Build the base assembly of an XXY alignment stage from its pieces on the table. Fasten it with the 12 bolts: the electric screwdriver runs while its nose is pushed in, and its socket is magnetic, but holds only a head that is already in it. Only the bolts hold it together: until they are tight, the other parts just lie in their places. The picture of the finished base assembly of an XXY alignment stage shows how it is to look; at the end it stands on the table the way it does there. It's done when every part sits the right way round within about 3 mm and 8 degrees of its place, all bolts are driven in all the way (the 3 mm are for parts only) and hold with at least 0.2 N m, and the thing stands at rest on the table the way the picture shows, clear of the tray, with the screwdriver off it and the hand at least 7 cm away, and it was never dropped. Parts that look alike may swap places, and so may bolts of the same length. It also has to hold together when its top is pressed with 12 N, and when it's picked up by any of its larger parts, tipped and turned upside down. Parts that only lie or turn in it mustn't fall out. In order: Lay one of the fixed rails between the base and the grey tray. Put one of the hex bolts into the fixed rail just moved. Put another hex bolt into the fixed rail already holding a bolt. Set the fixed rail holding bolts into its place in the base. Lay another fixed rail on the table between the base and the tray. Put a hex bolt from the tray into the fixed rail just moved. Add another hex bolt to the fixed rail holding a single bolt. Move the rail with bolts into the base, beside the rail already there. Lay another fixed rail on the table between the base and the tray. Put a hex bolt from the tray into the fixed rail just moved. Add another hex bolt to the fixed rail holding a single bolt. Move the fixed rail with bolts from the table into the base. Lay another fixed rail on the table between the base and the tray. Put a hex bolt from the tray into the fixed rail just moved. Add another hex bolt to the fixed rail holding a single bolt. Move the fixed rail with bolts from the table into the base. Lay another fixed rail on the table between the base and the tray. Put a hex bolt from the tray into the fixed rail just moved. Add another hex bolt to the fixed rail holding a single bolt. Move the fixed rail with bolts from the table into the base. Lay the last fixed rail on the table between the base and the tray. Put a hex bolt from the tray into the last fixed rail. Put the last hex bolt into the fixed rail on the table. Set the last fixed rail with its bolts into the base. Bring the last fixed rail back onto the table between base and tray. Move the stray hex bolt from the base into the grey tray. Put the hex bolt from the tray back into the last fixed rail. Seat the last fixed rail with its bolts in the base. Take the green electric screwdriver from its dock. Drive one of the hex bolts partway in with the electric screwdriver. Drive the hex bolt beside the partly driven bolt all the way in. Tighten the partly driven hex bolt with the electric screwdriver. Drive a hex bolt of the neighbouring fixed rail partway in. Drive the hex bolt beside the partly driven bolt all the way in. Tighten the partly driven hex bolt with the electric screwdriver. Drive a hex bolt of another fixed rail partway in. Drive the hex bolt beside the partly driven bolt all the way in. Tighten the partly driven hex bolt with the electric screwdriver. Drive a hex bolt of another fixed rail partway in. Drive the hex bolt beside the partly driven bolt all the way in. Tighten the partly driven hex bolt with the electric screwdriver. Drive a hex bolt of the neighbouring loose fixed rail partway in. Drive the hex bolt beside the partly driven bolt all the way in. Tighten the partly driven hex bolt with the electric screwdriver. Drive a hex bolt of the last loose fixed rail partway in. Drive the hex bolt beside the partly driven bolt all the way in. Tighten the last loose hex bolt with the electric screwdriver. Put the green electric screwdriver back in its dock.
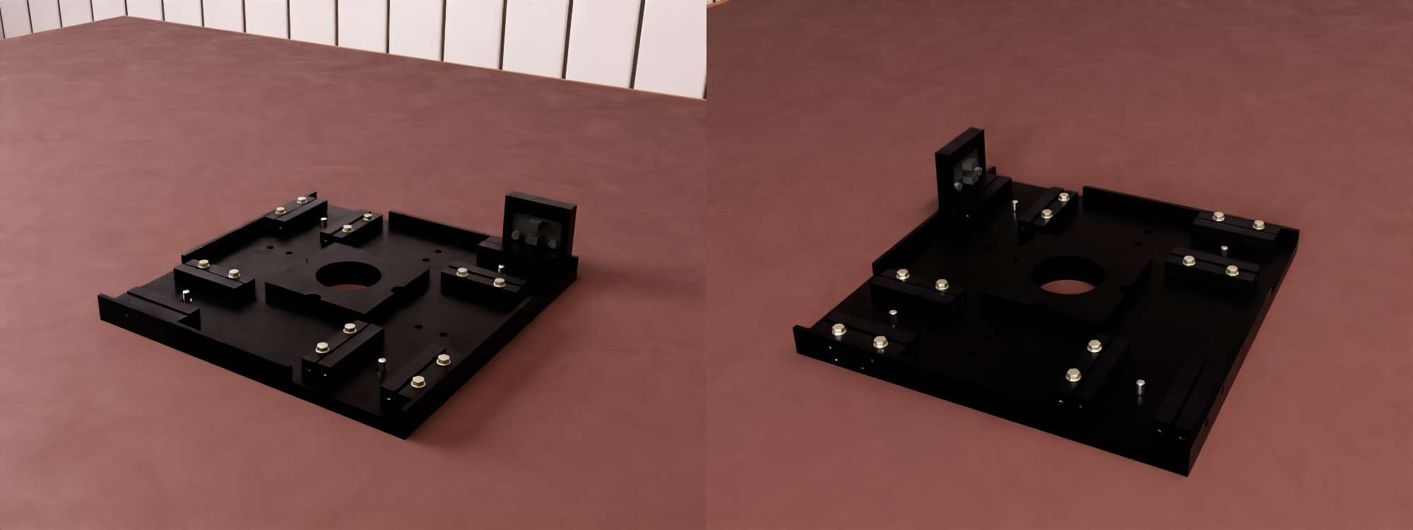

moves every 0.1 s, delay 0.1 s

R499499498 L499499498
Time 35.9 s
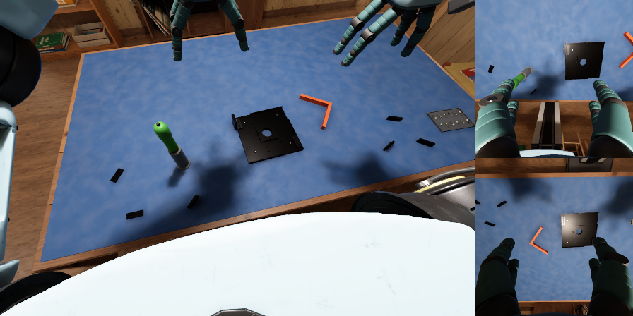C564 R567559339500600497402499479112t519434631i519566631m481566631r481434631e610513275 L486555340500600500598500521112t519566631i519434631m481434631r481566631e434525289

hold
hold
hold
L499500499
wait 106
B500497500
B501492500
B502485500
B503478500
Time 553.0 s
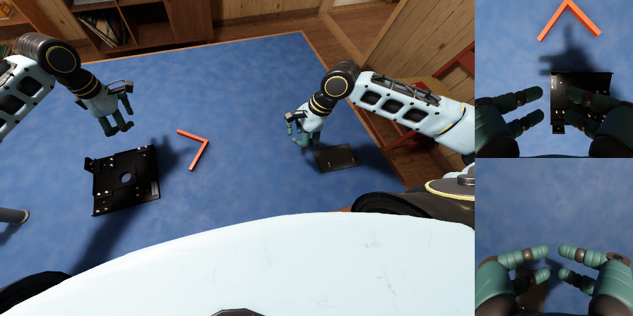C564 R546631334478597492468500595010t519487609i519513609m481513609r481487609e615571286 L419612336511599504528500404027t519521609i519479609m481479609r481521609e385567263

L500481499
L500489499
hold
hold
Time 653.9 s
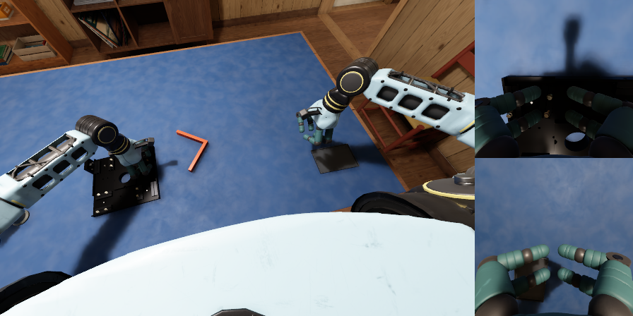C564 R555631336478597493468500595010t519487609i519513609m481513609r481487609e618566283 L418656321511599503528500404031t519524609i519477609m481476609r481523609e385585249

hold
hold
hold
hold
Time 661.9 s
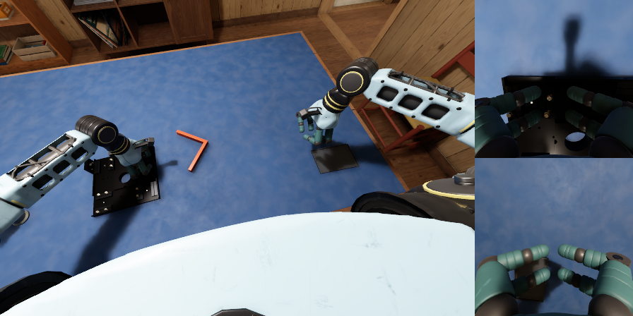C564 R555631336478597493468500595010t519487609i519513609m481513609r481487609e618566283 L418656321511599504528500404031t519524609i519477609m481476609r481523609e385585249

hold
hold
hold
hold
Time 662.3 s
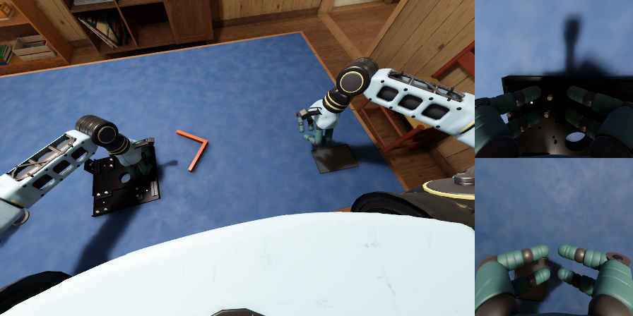C564 R555631336478597493468500595010t519487609i519513609m481513609r481487609e618566283 L418656321511599503529500404031t519524609i519477609m481476609r481523609e385585249

hold
hold
hold
hold
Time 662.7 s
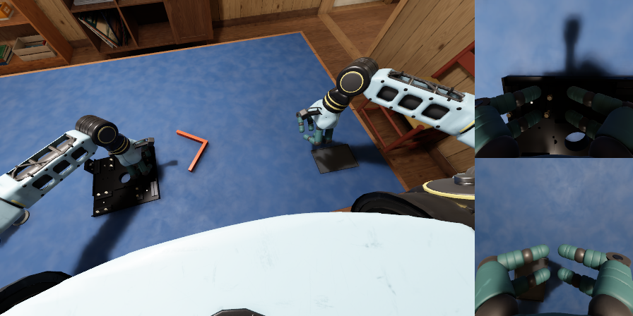C564 R555631336478597493468500595010t519487609i519513609m481513609r481487609e618566283 L418656321511599503529500404031t519524609i519477609m481476609r481523609e385585249

hold
hold
hold
hold
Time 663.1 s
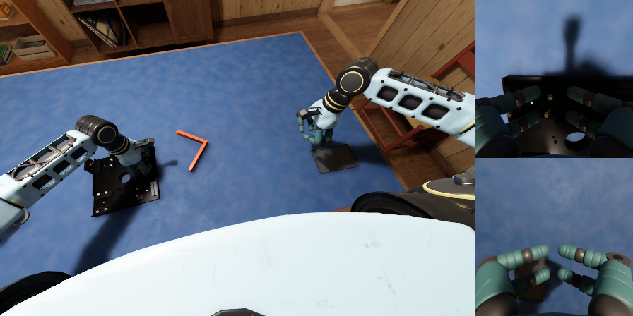C564 R555631336478597493468500595010t519487609i519513609m481513609r481487609e618566283 L418656321511599503529500404031t519524609i519477609m481476609r481523609e385585249

hold
hold
hold
hold
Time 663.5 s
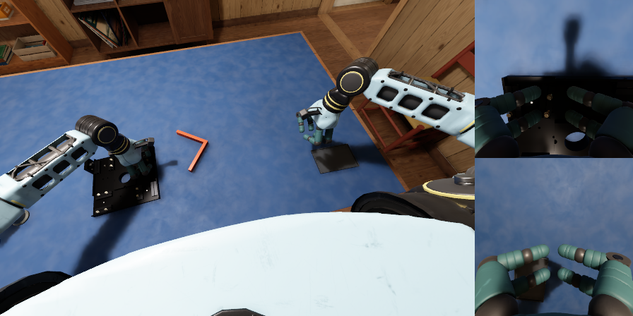C564 R555631336478597493468500595010t519487609i519513609m481513609r481487609e618566283 L418656321511599504529500404031t519524609i519477609m481476609r481523609e385585249

hold
hold
hold
hold
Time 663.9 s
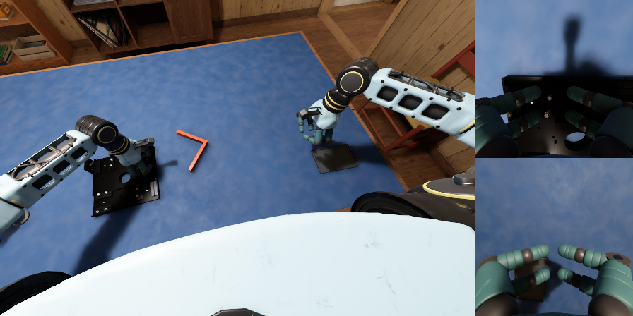C564 R555631336478597493468500595010t519487609i519513609m481513609r481487609e618566283 L418656321511599503529500404031t519524609i519477609m481476609r481523609e385585249

hold
hold
hold
hold
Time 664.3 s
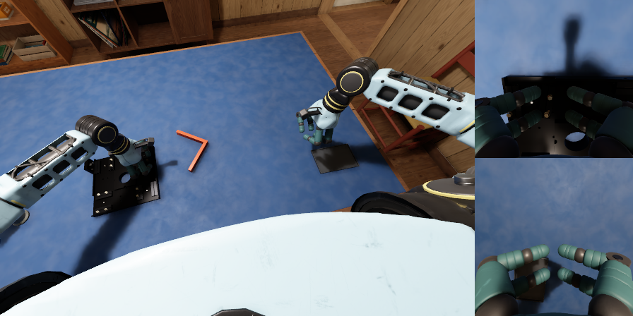C564 R555631336478597493468500595010t519487609i519513609m481513609r481487609e618566283 L418656321511599503529500404031t519524609i519477609m481476609r481523609e385585249

hold
hold
hold
hold
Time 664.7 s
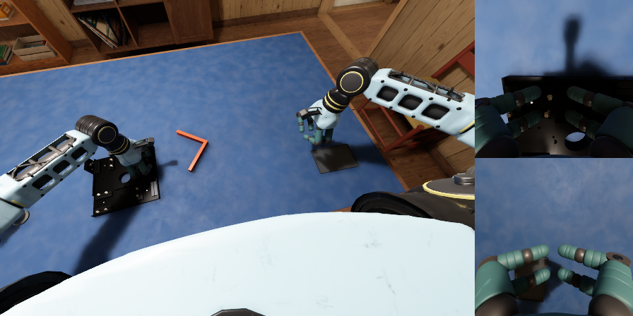C564 R555631336478597493468500595010t519487609i519513609m481513609r481487609e618566283 L418656321511599504529500404031t519524609i519477609m481476609r481523609e385585249

L500500500
L500500502
L500499503
L500499504
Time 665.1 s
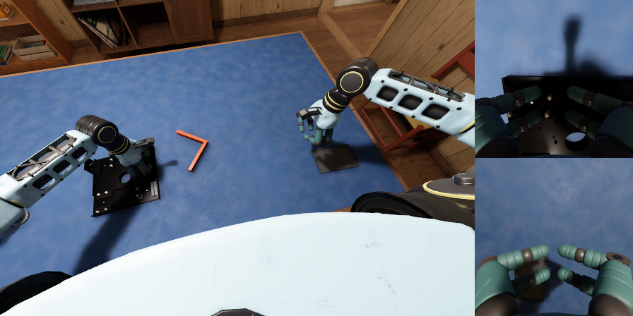C564 R555631336478597493468500595010t519487609i519513609m481513609r481487609e618566283 L418656321511599503529500404031t519524609i519477609m481476609r481523609e385585250

hold
L500499503
hold
hold
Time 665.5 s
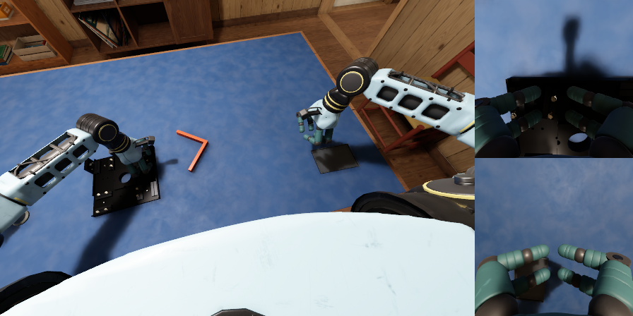C564 R555631336478597493468500595010t519487609i519513609m481513609r481487609e618566282 L419655323511599503528500404031t519524609i519477609m481476609r481523609e386585250

hold
hold
hold
hold
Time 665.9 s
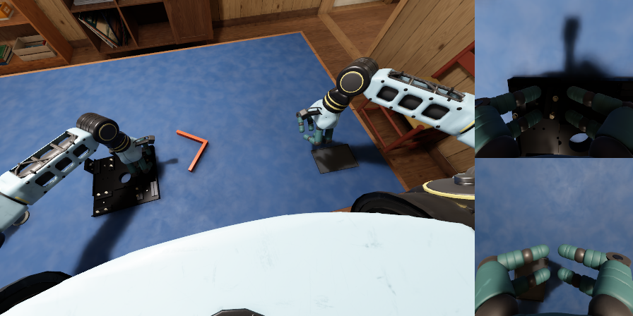C564 R555631336478597493468500595010t519487609i519513609m481513609r481487609e618566282 L418655323511599503529500404031t519524609i519477609m481476609r481523609e386585250

hold
hold
hold
hold
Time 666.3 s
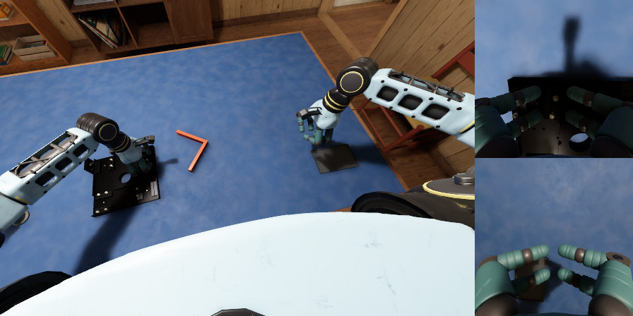C564 R555631336478597493468500595010t519487609i519513609m481513609r481487609e618566282 L418655323511599503529500404031t519524609i519477609m481476609r481523609e386585250

hold
hold
hold
hold
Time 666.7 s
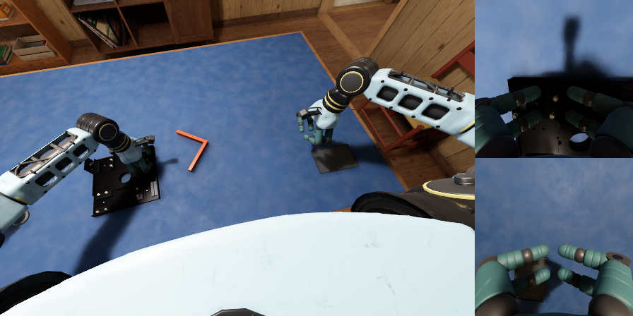C564 R555631336478597493468500595010t519487609i519513609m481513609r481487609e618566282 L418655323511599503529500404031t519524609i519477609m481476609r481523609e386585250

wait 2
L500500499
hold
L500501499
hold
L500501499
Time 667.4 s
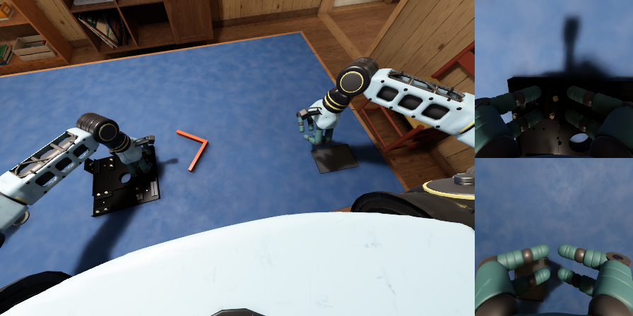C564 R555631336478597493468500595010t519487609i519513609m481513609r481487609e618566282 L418656323511599503529500404031t519524609i519477609m481476609r481523609e386585250

hold
L500501499
hold
L500501499
hold
L500501499
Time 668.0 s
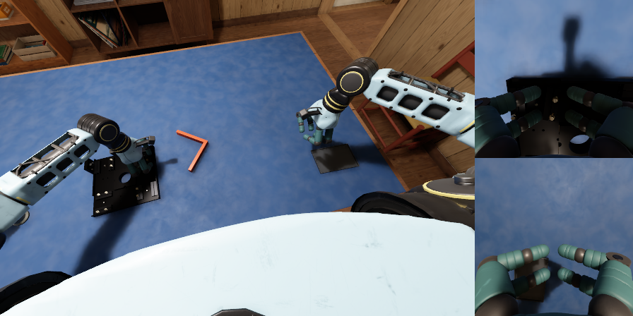C564 R555631336478597493468500595010t519487609i519513609m481513609r481487609e618566283 L418656323511599503529500404031t519524609i519477609m481476609r481523609e386585251

hold
L500501499
L500500499
hold
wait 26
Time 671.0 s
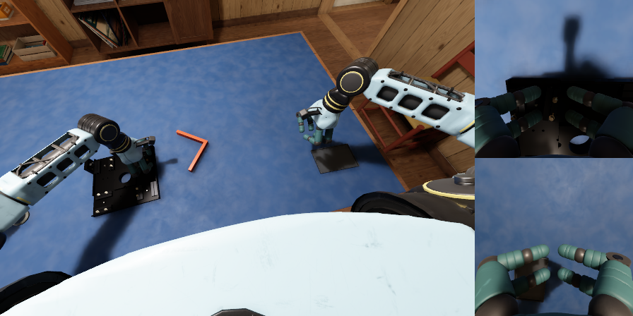C564 R555631336478597493468500595010t519487609i519513609m481513609r481487609e618566283 L418656323511599503529500404031t519524609i519477609m481476609r481524609e386586251

hold
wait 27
L500500499500500499500
L500500498
hold
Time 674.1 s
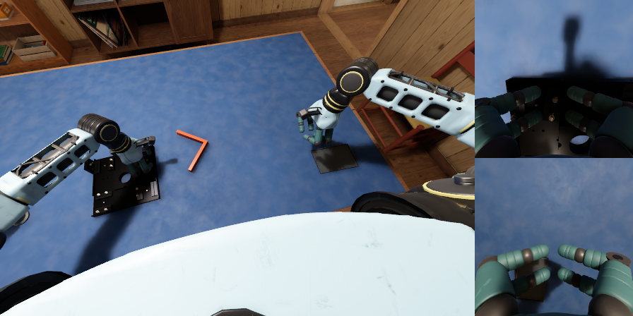C564 R555631336478597493468500595010t519487609i519513609m481513609r481487609e618566283 L419656323511599503529500404031t519524609i519477609m481476609r481524609e386586250

hold
L500500498
L499500497
hold
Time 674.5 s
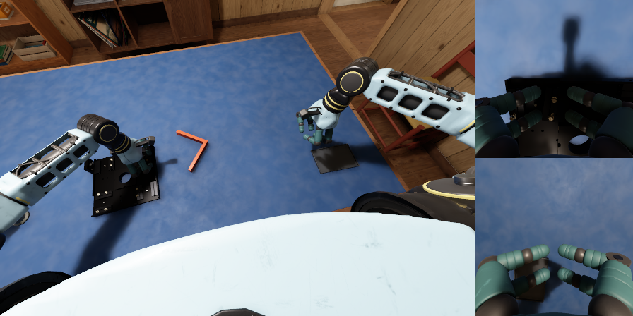C564 R555631336478597493468500595010t519487609i519513609m481513609r481487609e618566283 L419656323511599503529500404031t519524609i519477609m481476609r481523609e386586250

L499500497
L500500497
L500500497
L500500499
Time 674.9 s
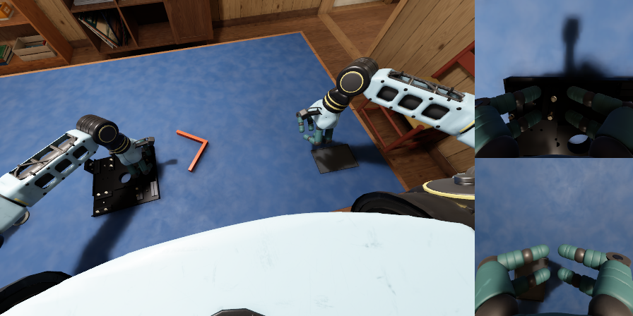C564 R555631336478597493468500595010t519487609i519513609m481513609r481487609e618566283 L418656322511599503529500404031t519524609i519477609m481476609r481523609e385585250

L500500500
hold
hold
hold
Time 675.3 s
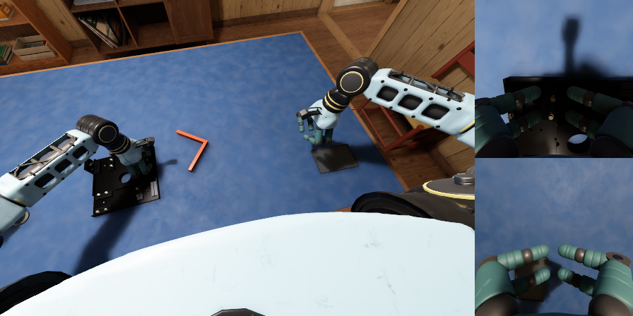C564 R555631336478597493468500595010t519487609i519513609m481513609r481487609e618566283 L418656322511599503529500404031t519524609i519477609m481476609r481523609e386585250

hold
hold
hold
hold
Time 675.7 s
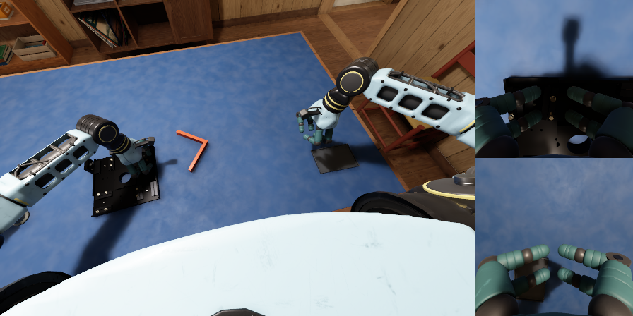C564 R555631336478597493468500595010t519487609i519513609m481513609r481487609e618566283 L418656322511599503529500404031t519524609i519477609m481476609r481523609e386585250

hold
hold
hold
hold
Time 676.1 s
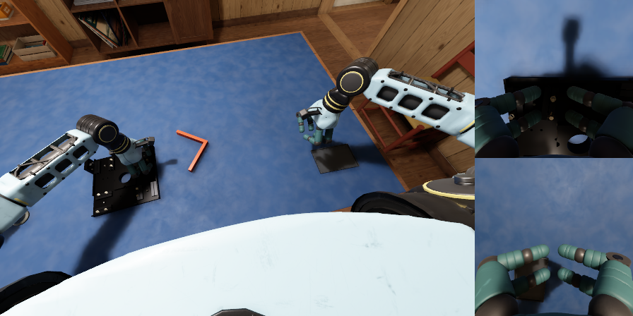C564 R555631336478597493468500595010t519487609i519513609m481513609r481487609e618566283 L418656322511599503529500404031t519524609i519477609m481476609r481523609e386585250

hold
hold
hold
hold
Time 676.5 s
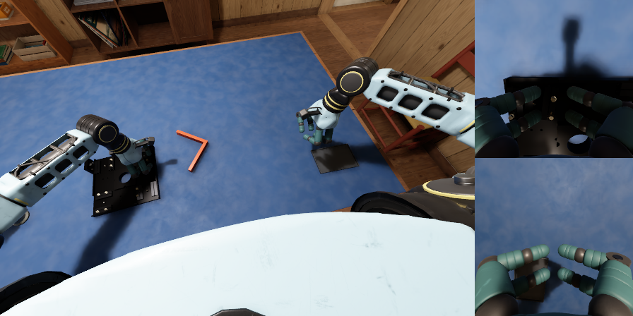C564 R555631336478597493468500595010t519487609i519513609m481513609r481487609e618566283 L418656322511599503529500404031t519524609i519477609m481476609r481523609e386585250

hold
hold
hold
hold
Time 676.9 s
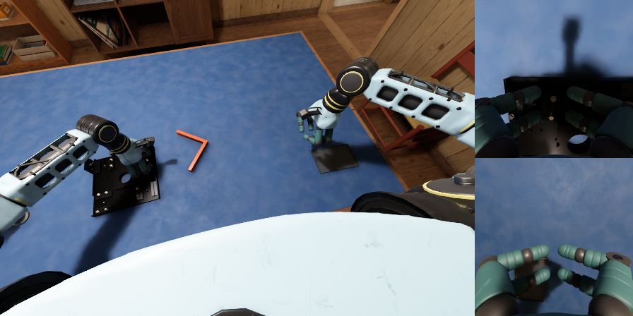C564 R555631336478597493468500595010t519487609i519513609m481513609r481487609e618566283 L418656322511599503529500404031t519524609i519477609m481476609r481523609e386585250

hold
hold
hold
hold
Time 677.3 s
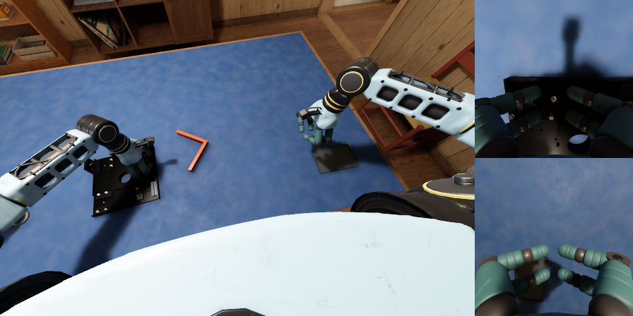C564 R555631336478597493468500595010t519487609i519513609m481513609r481487609e618566283 L418656322511599503529500404031t519524609i519477609m481476609r481523609e386585250

hold
hold
hold
hold
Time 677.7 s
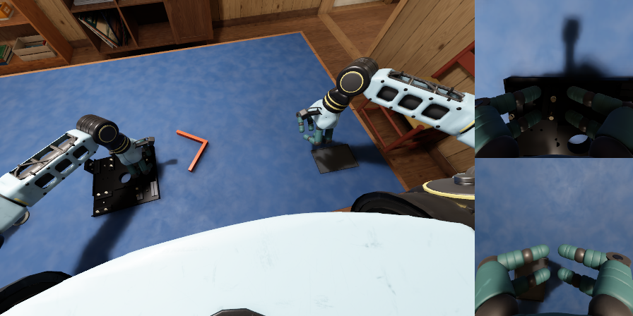C564 R555631336478597493468500595010t519487609i519513609m481513609r481487609e618566283 L418656322511599503529500404031t519524609i519477609m481476609r481523609e386585250

hold
hold
hold
hold
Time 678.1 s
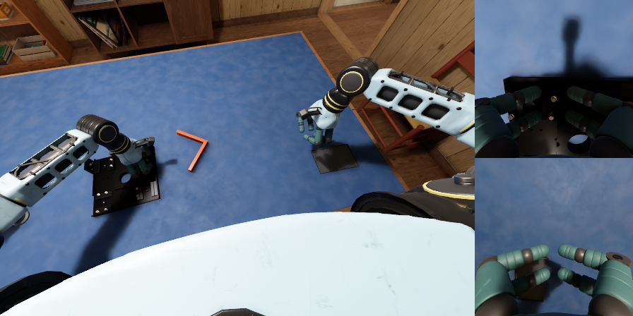C564 R555631336478597493468500595010t519487609i519513609m481513609r481487609e618566283 L418656322511599503529500404031t519524609i519477609m481476609r481523609e386585250

hold
hold
hold
hold
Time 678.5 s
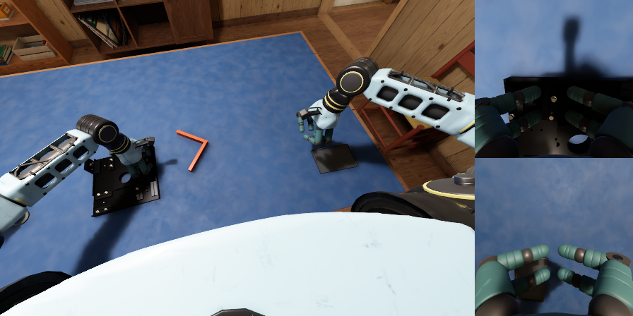C564 R555631336478597493468500595010t519487609i519513609m481513609r481487609e618566283 L418656322511599503529500404031t519524609i519477609m481476609r481523609e386585250

hold
hold
hold
hold
